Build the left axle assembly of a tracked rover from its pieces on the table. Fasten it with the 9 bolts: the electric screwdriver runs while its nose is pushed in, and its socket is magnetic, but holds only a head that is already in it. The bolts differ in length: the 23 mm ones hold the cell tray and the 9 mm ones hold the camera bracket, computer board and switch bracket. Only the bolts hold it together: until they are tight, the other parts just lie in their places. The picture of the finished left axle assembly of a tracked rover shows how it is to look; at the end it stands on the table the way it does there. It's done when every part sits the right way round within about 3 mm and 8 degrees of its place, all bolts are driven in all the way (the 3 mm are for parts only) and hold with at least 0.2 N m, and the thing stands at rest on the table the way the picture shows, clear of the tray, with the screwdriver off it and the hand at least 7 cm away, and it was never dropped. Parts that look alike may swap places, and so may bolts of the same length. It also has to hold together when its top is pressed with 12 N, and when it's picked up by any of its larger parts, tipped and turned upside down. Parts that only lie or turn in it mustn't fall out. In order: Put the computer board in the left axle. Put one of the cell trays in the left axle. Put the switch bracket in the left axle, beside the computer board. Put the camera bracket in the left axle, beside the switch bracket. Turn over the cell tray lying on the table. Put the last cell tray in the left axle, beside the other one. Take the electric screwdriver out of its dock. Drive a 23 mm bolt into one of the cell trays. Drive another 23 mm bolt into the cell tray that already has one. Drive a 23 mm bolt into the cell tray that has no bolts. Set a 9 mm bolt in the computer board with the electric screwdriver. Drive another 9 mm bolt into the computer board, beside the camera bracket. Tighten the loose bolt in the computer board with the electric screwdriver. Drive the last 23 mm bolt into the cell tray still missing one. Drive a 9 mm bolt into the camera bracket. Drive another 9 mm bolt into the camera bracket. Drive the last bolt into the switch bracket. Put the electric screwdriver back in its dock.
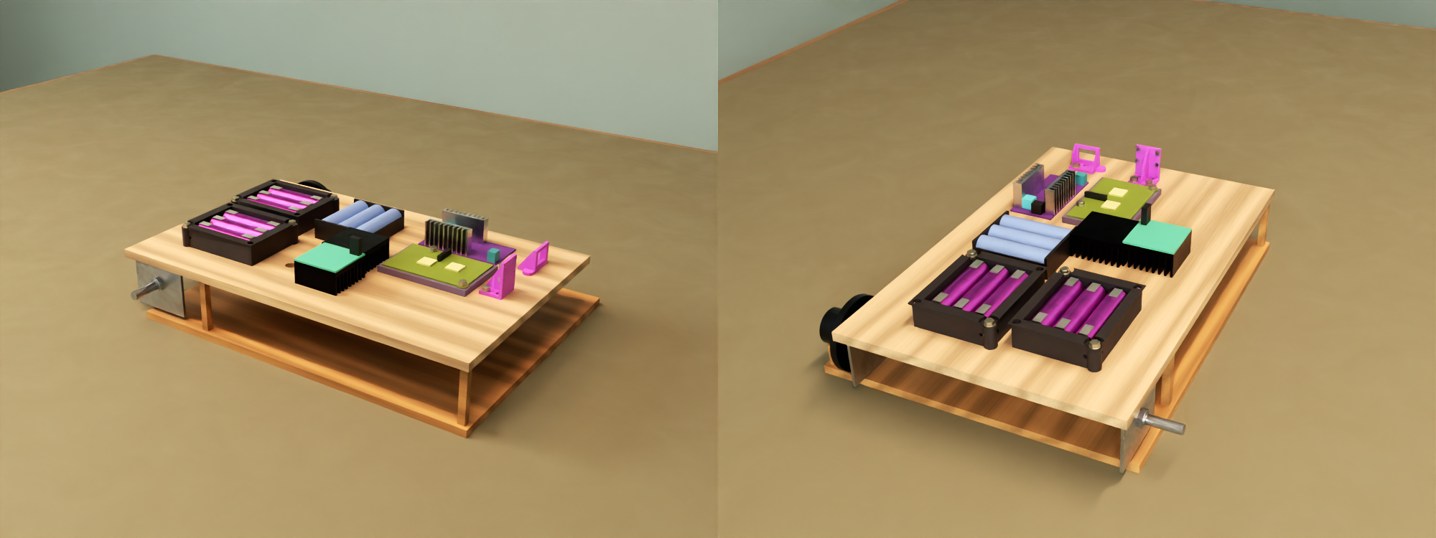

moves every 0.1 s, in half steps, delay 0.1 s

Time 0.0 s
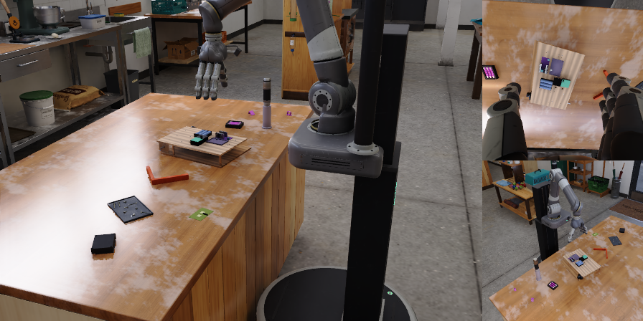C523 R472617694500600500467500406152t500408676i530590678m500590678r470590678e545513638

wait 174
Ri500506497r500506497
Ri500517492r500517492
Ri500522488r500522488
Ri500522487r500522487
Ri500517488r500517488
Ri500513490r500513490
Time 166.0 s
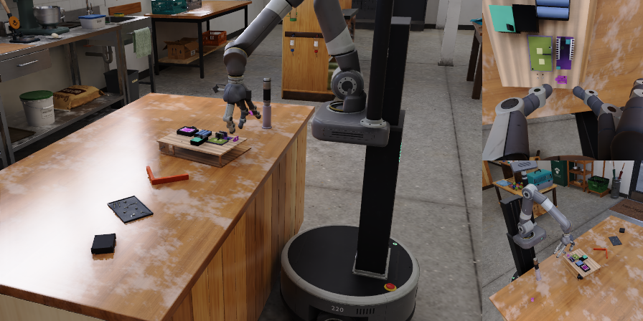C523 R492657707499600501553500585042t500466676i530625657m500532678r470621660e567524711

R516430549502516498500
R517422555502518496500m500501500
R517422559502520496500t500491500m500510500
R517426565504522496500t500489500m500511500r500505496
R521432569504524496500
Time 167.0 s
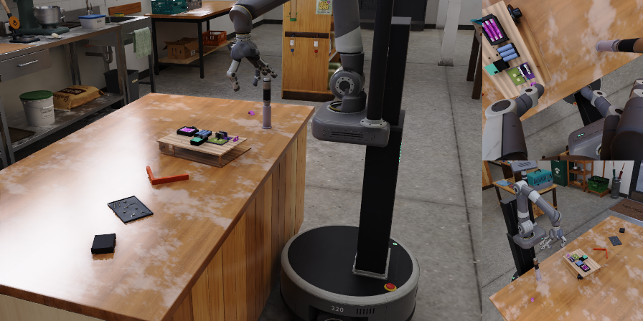C523 R502622741504600505582494557076t500450676i530625657m500549678r470625656e588520711

R526488593504532494500t500496499m500504499r500499501
R528494593502532494500t500496500m500504500
R529498595502532494500t500487500m500514500
R527500597502532494500t500480500m500519500
R527504597502534494500t500476500m500524500
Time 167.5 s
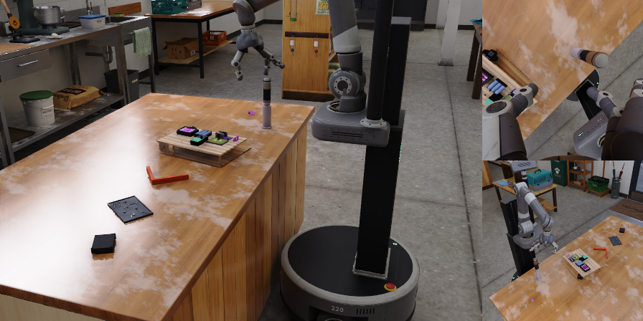C523 R510619766510599504595489529098t500439676i530625657m500560678r470624657e583521716

R527510597502532496500t500489500m500504500
R526520593502530496500t500498499m500500499
R526534589502530496500t500495499m500504499
R526548585502528496500t500488500m500516499e465520554
R526558579502526496500t500488501m500515500
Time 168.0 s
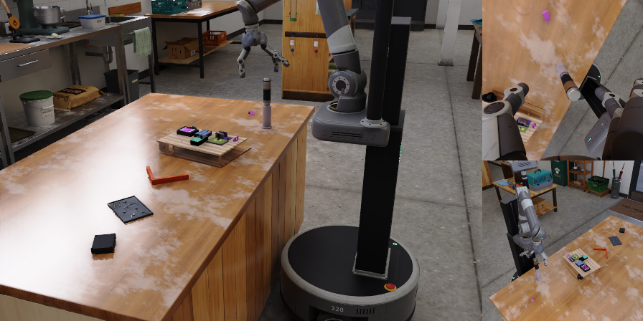C523 R518623792516599500599484499131t500422676i530625657m500576678r470624657e573524727

R524562573502524496500t500494501
R519566565500522496500t500496499
R517574559500522498500
R515580557502520498500
R514584551502516498500
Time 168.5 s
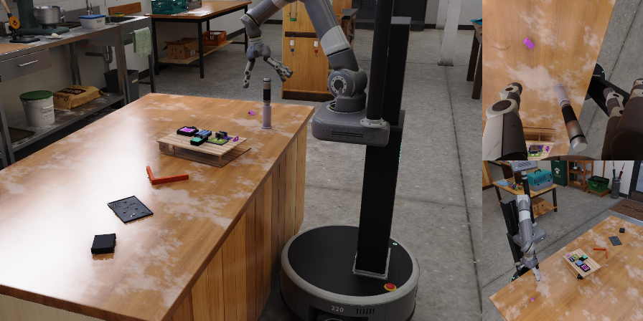C523 R524641812519598495595480476152t500409676i530625657m500591678r470624657e562533743

R514586545500516500500
R514582541500514500500
R512574535502512500500
R507554524502508500500e492528532
R507528514502504500500
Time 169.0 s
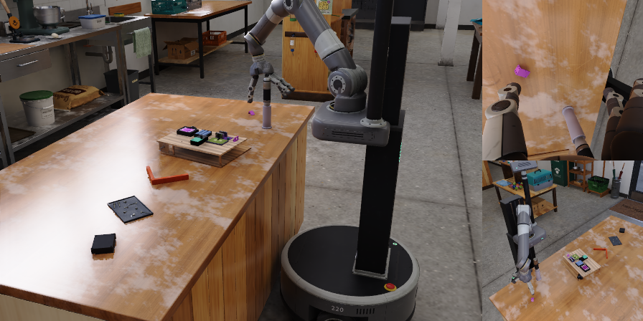C523 R528664824520598491590478462152t500408676i530625657m500591678r470624657e553545757

R504510506
hold
hold
R500500500
R500500500500502500500
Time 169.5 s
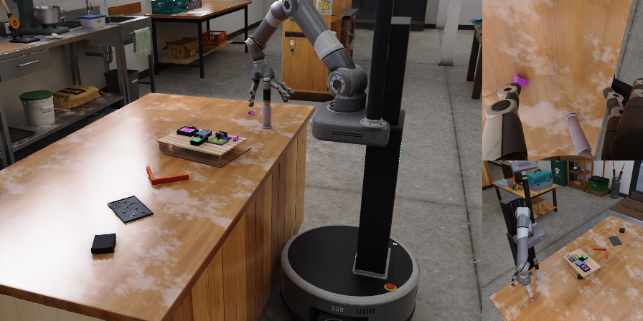C523 R529668826520598492589478460152t500408676i530625657m500591678r470624657e553547759

hold
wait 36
R500502500
R498508498
R498514498
R500516500
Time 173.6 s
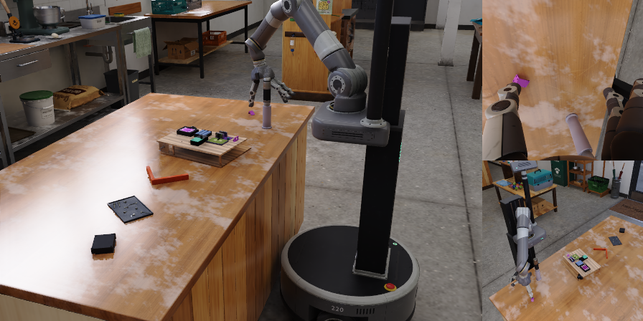C523 R528668826520598491589478459152t500408676i530625657m500591678r470624657e553548759

R500516500
R500514500
R500514500
R500510502
R498506504
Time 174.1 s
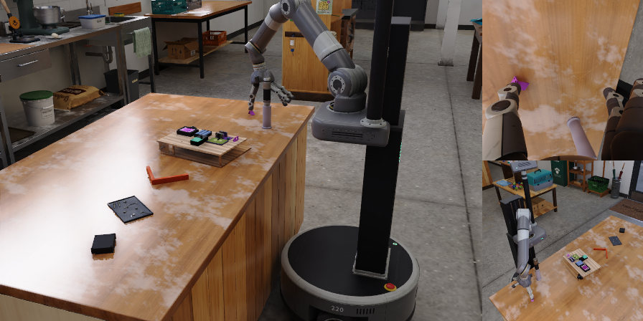C523 R528673826520598491589478459152t500408676i530625657m500591678r470624657e552549761

R496502506
R496500508
R496500508t500499500
R496500508
R496502508
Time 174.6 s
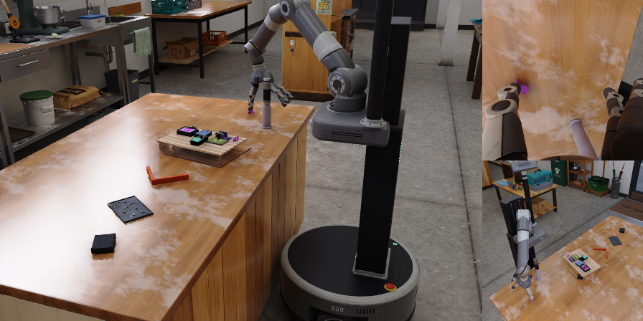C523 R527673828520598491589478459152t500407676i530625657m500591678r470624657e551551762

R496504508
R494504506
R494506506
R494508506t500501501
R496508506
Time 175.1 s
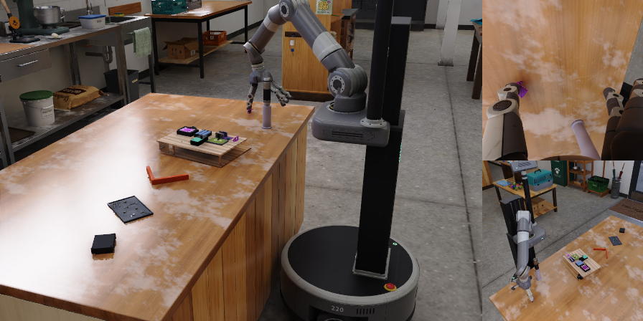C523 R526673830519598492589479459152t500406675i530625657m500591678r470624657e551552763

R496510504t500502501
R496510504t500503501
R494508504t500504501
R494504506
R494500506t500504502
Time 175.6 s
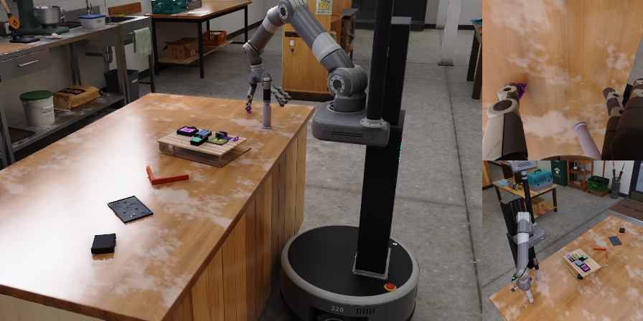C523 R525675832519598492589479459152t500406675i530625657m500591678r470624657e550554764

R494494508
R494488508
R496482506t500500499
R496474504t500499499
R496474504500498500500t500503499m500495500
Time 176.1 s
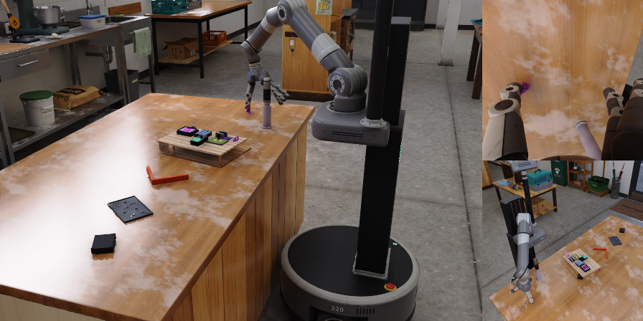C523 R523672834520598491589478459152t500409677i530625657m500591678r470624657e549556765

R494486502500492502500t500504500
R490496504500486504500t500510500m500489500
R486500505502478504500t500511500m500489500
R480500507502472506500t500510499m500489499
R478500507502470508500t500507499m500490499
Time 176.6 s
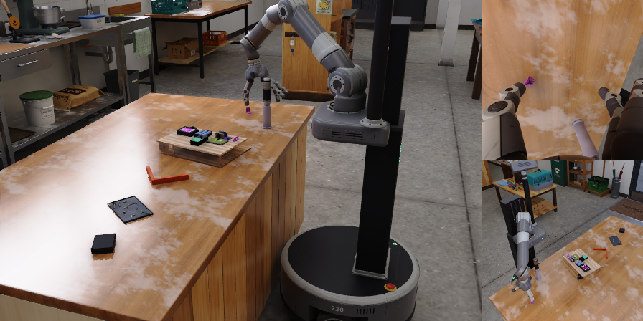C523 R521669835519598494593480469137t500418677i530625657m500579679r470624657e550554764

R480502507502470508500t500506499m500489499
R480502507500470508500t500506500m500488500
R482502507500470508500t500507500m500487500
R482502509500470508500t500508500m500487500e514498509
R480502507500470508500t500509500m500487500
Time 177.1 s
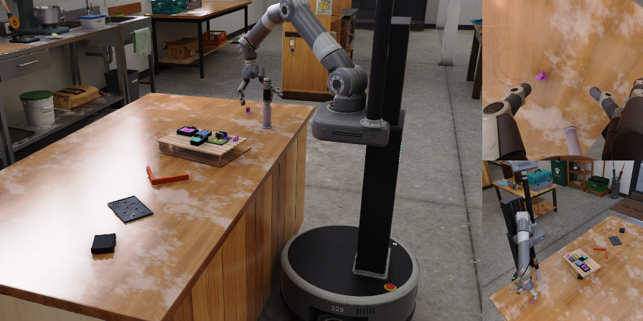C523 R515669838513599500599487498109t500428676i530625657m500561678r470624657e552553765

R480500507500470508500t500509500m500487500
R478500507498468508500t500509500m500488500
R476500507498468508500t500509500m500488500
R476502509498468508500t500510500m500488500
R476502509498466508500t500510500m500488500
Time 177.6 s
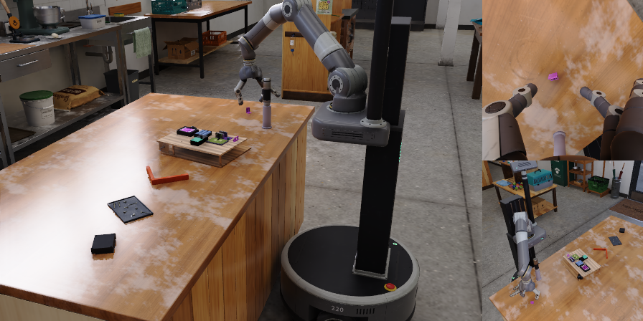C523 R509670840505600502596494528079t500440676i530625657m500542678r470624657e554554768

R480500509496470508500t500510500m500490500
R486500505496478506500t500511500m500495500
R492500502498486504500t500512500m500497500
Rt500512500
Rt500512499
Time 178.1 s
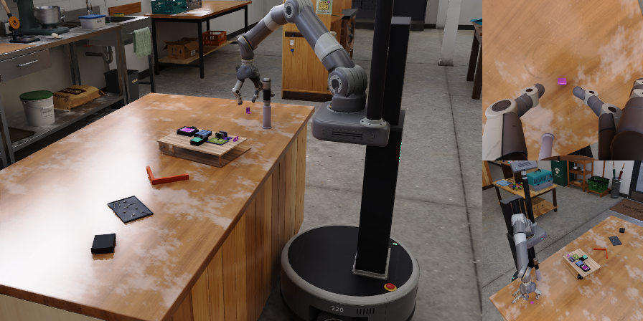C523 R504670842500600500586500550052t500455676i530625657m500530678r470624657e556556771

Rt500502499m500497499
Rt500509498i500498502m500484496r500496503
Rt500517495i500494505m500471489r500493506
Rt500524493i500492507m500467486r500492506
Rt500500502i500502498m500514505r500504497
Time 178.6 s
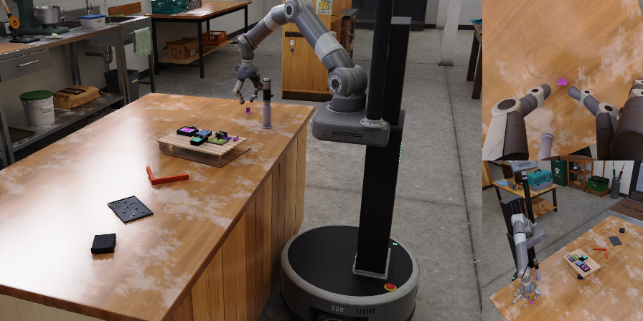C523 R504670842499600500586501551022t500469674i530623659m500515674r470621660e556556771

Rt500492504
Rm500526509
Ri500505496
hold
Ri500503497
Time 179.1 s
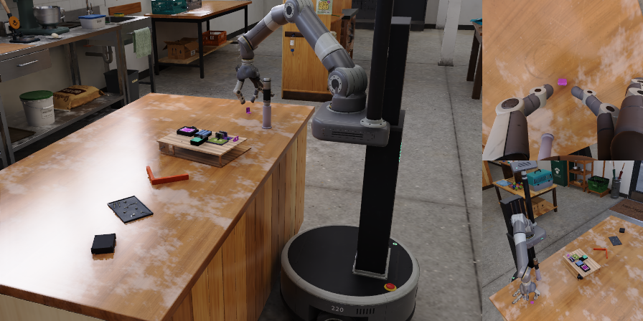C523 R504670842499600500586501551034t500470676i530622659m500528678r470625657e556556771

Ri500501499
hold
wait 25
R500504500
R500516500
R500528500500498500500
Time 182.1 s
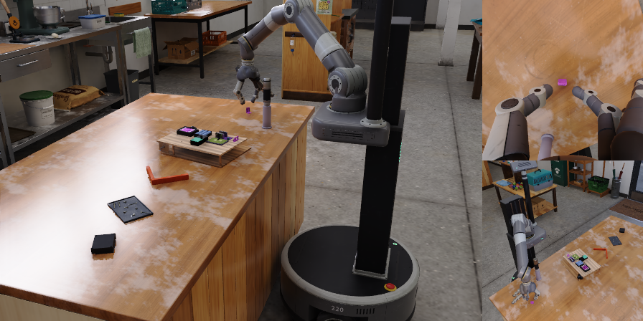C523 R504671842499600500586501551036t500469676i530625657m500529678r470625657e556556771

R500538500
R500540500502498500500
R500530498e500512510
R500514498
R502504500
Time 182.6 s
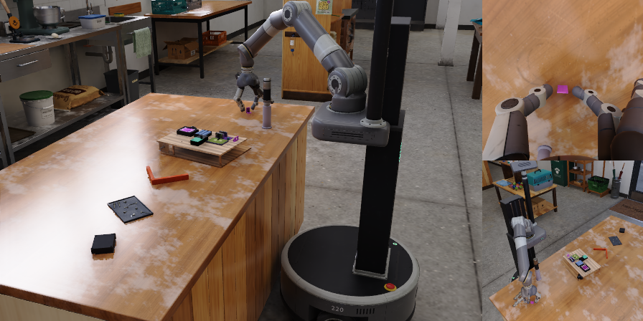C523 R504680842500600500586500552036t500469676i530625657m500529678r470625657e555560774

hold
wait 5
Rt500501500m500499500
Rt500505500m500495500
hold
Rt500505500m500495500
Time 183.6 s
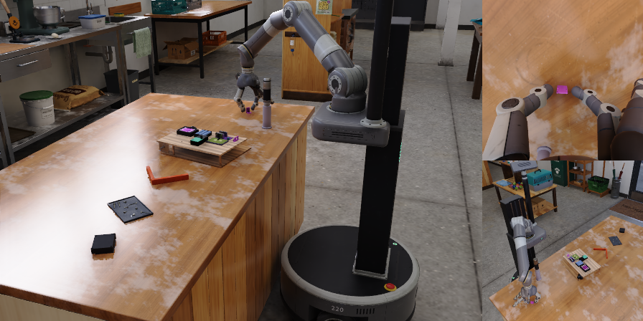C523 R504680842499600501586500552032t500471676i530625657m500526678r470625657e555560774

Rt500505500m500495500
Rt500505500m500495500
Rt500505500m500495500
Rt500505500m500495500
Rt500501500m500499500
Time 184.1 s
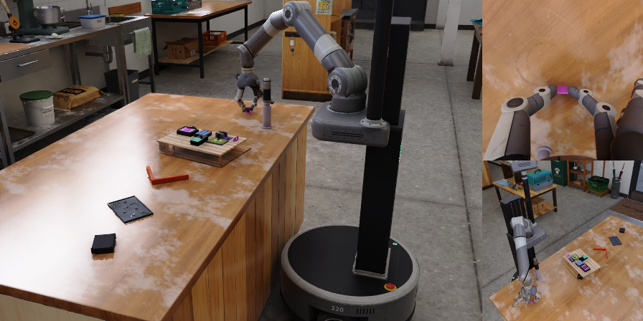C523 R504680842499600501586500552018t500478676i530625657m500520678r470625657e555560774

Rt500502499i500497503m500495498r500498502
Ri500494505r500496504
Rt500504499i500493506m500494498r500494505
Rr500495504
Ri500494504r500496503
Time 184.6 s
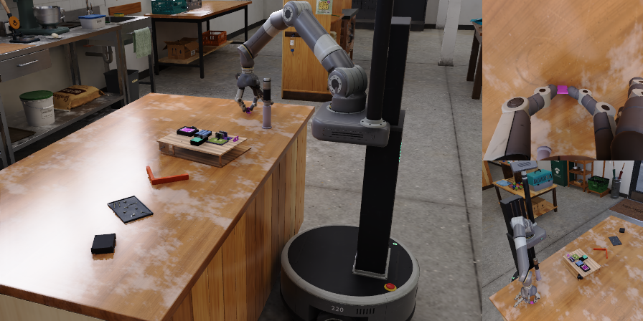C523 R504680842499600501586500552017t500478676i530619662m500519678r470620661e555560774

Rr500495504
Ri500495503r500495504
Ri500496503
Rr500498501
hold
hold
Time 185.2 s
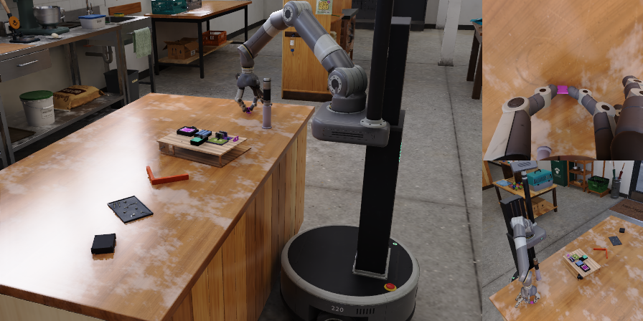C523 R504680842499600501586500552017t500479676i530611667m500519678r470613667e555560774

Rr500498501
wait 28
R500496500
R500490500m500495499
R500476496500496500500
R498464490500492500500
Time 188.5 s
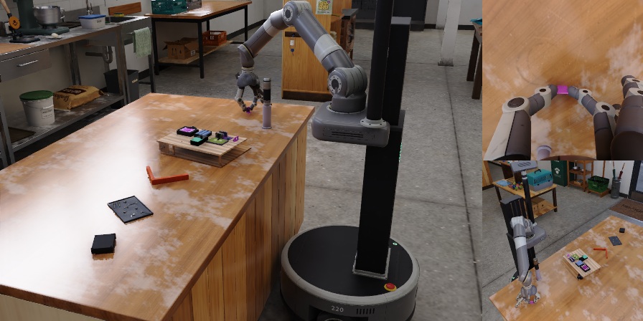C523 R504679842499600501586500552017t500479676i530611668m500519678r470611667e556560774

R497460476500484500500
R494460464498476500500
R494462456498470498500
R494466450500466498500
R494468448500464500500
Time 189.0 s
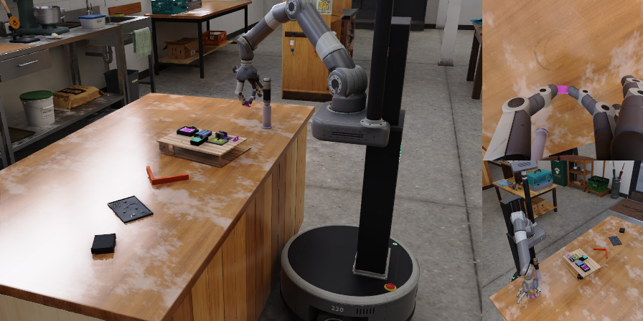C523 R503669835499600500575500566017t500479676i530611668m500519679r470611667e558552768

R494470448500462500500
R494474450498462500500
R491478446498464500500
R493480446500464498500
R493480446500464498500
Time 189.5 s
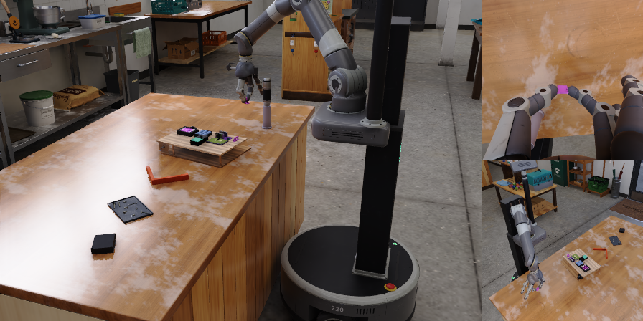C523 R501661821499600500547500588017t500479676i530611668m500519679r470611667e563543760

R493484446498464500500
R493488446498462500500e517482485
R494492448500464500500
R492492448500464500500
R491492446498464498500
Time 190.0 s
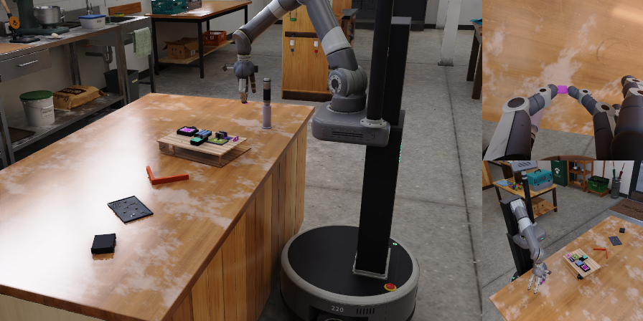C523 R499657806499600501513500599017t500479676i530611668m500519679r470611667e567537753

R492492448498464498500
R494494448498464500500
R494494448498464500500
R494494448500464500500
R493498446500464500500
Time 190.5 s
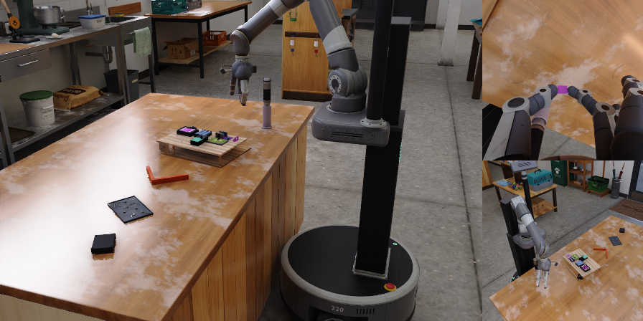C523 R497655791499600500478500597017t500479676i530611668m500519679r470611667e569533748

R491498446500462500500
R494498448498464500500
R494500448498464500500
R494500448500464500500
R493502446500464500500
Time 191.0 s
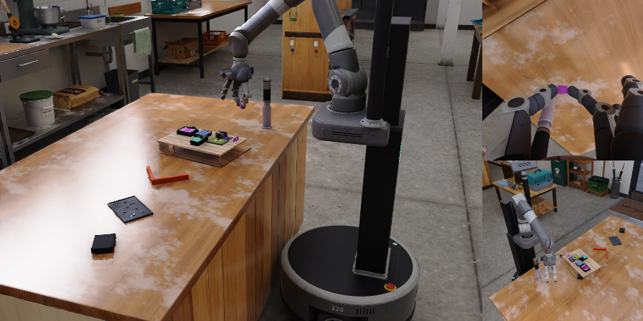C523 R494655776499600500445500584017t500479676i530611668m500519679r470611667e570530743

R491502446498464500500
R494500448498464500500e504496494
R494498448500462500500
R496500448500462500500
R493500446500464500500
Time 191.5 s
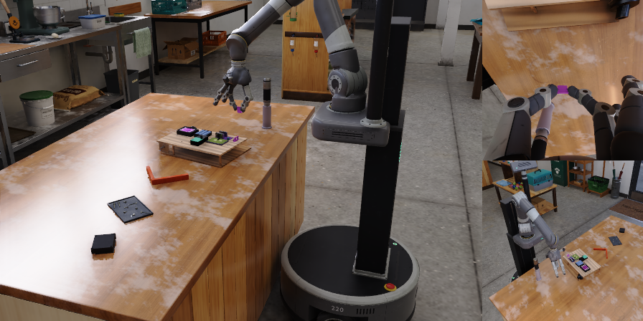C523 R492655762499600499419500559017t500479676i530611668m500519679r470611667e571529740

R493502446500464500500
R493500446498464500500
R494500448498464500500
R494498448500464500500
R492498448500464500500
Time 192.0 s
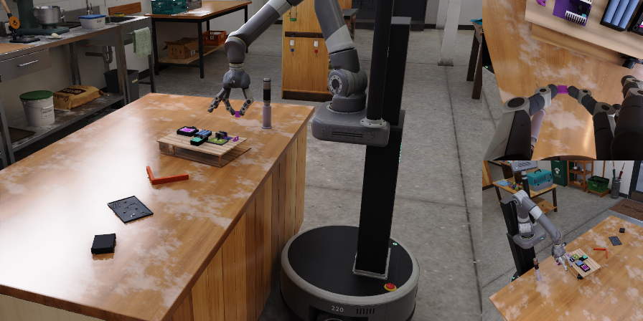C523 R491655746500600499404500527017t500479676i530611668m500519679r470611667e571528736

R492500448500464500500e494502500
R494504448500464500500
R494504448498464500500
R493504446498462500500
R491504446500464500500
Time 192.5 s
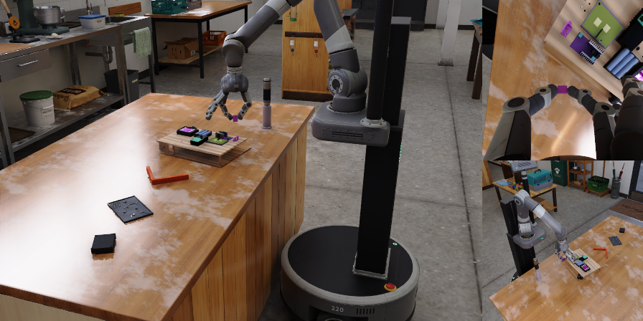C523 R489656732500600499400500492017t500479676i530611668m500519679r470611667e569528735

R492502448500464500500
R494502448500464500500
R496502448500464500500
R495502446500462500500
R494502448498462500500
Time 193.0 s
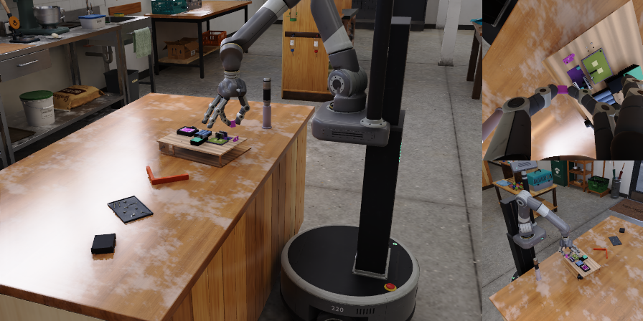C523 R487657717500600499409500458017t500479676i530611668m500519679r470611667e565529734

R492502450498464500500
R492500450500464500500
R492500448500464500500e480510505
R494500448500464500500
R494500452498466500500
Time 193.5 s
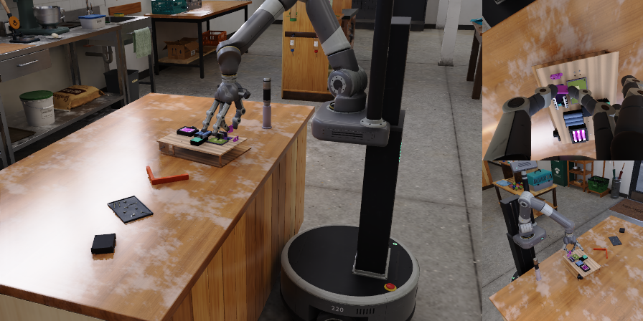C523 R485657702501600499430500429017t500479676i530611668m500519679r470611667e560531734

R496506460498474502500
R497516472500482502500
R497526484500490500500
R498528494500496500500
R500522500
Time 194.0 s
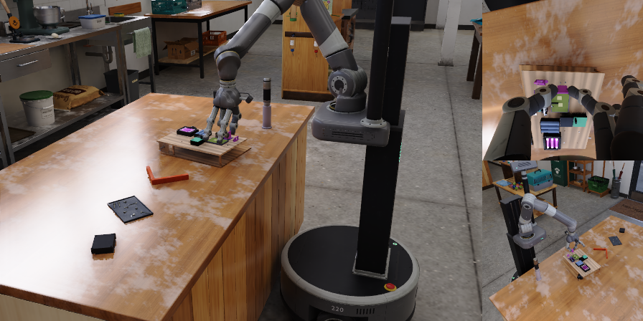C523 R484660693501600499447500415017t500479676i530611668m500519679r470611667e554534734

R502512500
R500506500
Rm500494498
hold
hold
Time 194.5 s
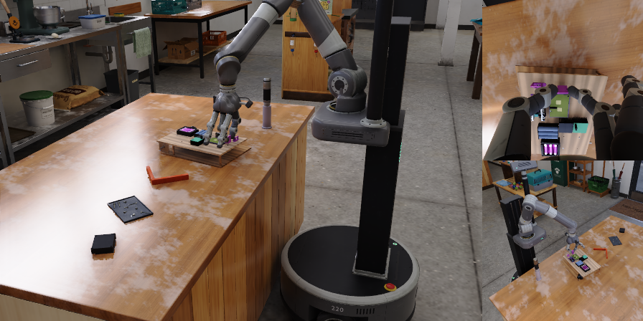C523 R484664693500600499448500415017t500479676i530611668m500519679r470611667e552535735

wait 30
R500504500
R500508500498502502500
R500508500
R500508502
R500508500
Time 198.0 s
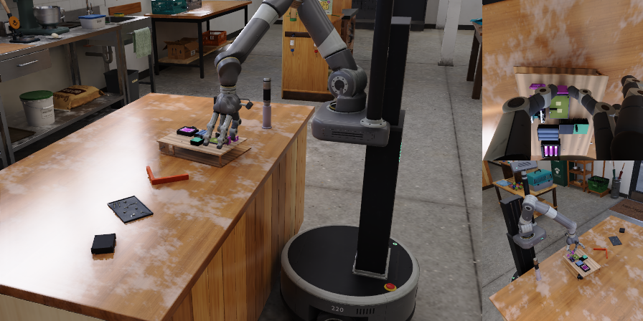C523 R484665693499600499447498415017t500479676i530611668m500519679r470611667e552535735

R500506500
hold
hold
hold
hold
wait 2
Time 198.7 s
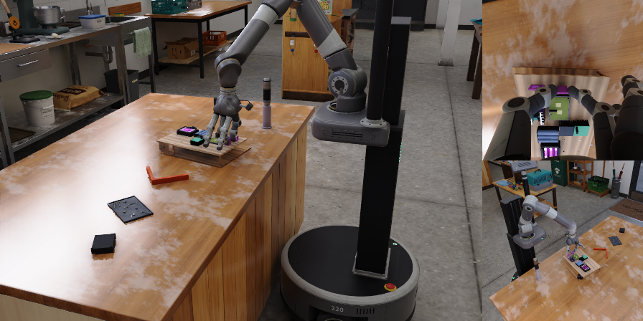C523 R484666693499600499447498415017t500479676i530611668m500519678r470611667e551536735

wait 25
Rt500503499m500495498
Rt500501500m500498500
Rt500499500m500501500
Rt500498500m500502500
Rt500496500m500503500
Rt500496500m500504500
Rt500496500i500506496m500505500r500506496
Ri500510493r500510493
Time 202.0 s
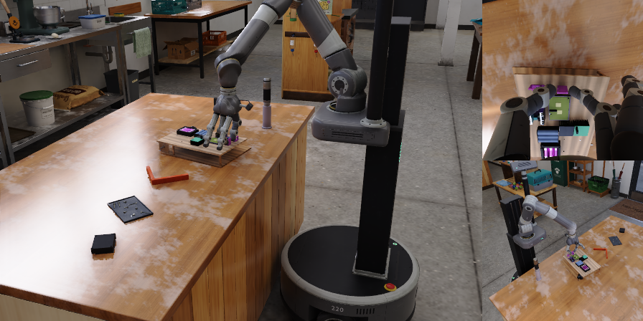C523 R484666693499600499447498415025t500475676i530611668m500523679r470611667e551536735

Ri500511492m500502499r500511492
Ri500508494r500508494
Ri500504496r500504496
hold
Ri500502498r500503497
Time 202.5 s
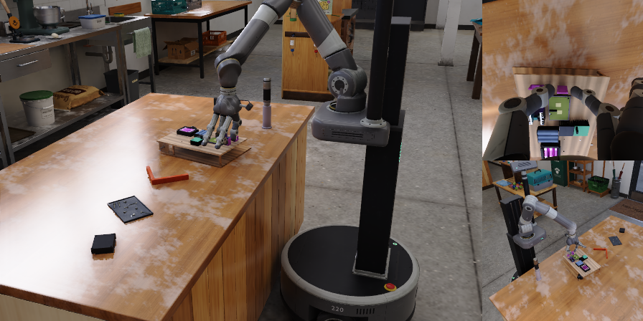C523 R484666693499600499447498415029t500473676i530623659m500525678r470622660e551536735

Rr500503497
Rr500503497
Rr500503497
Rr500503497
R502496500r500503497
R502488500
R502476502r500507494
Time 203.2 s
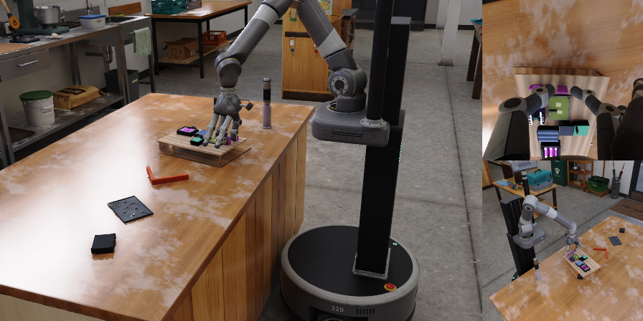C523 R484666693499600499447498415029t500473676i530624657m500525678r470618663e551536735

R500466502
R498464500r500508493
R498470500r500503497
R500484500498500500500
R500494500
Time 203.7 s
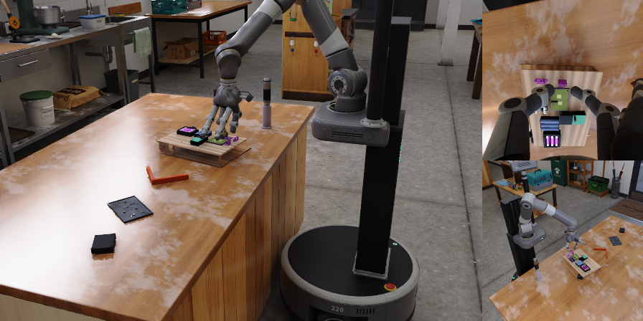C523 R484657693499600498447498415029t500473676i530624657m500525678r470624657e556533734

hold
hold
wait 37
R496500500
R490498502
R478492505
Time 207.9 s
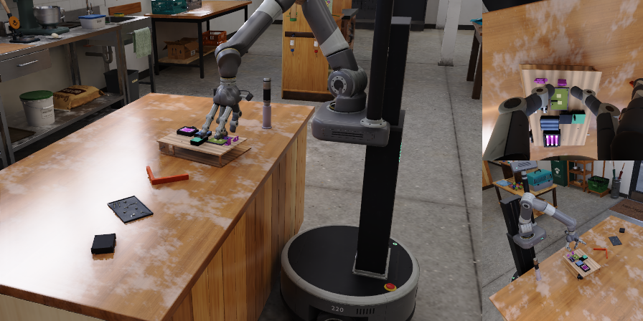C523 R484657693499600498447498415029t500473676i530624657m500525678r470625657e557532734

R458486508502500500500e476516509
R440482509
R426478512
R421474514502500498500
R419472514
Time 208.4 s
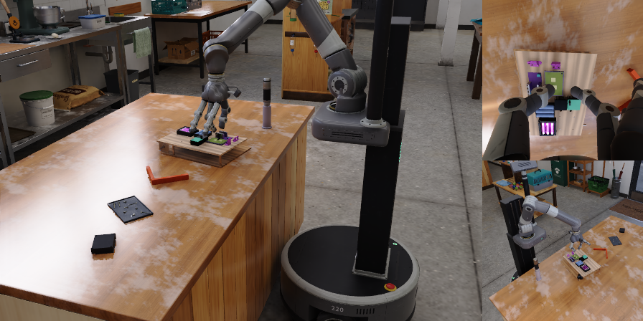C523 R471653695499600499447498415029t500473676i530624657m500525678r470625657e550537736

R425476514502500500500
R434480511
R450484508
R470490505
R488496503
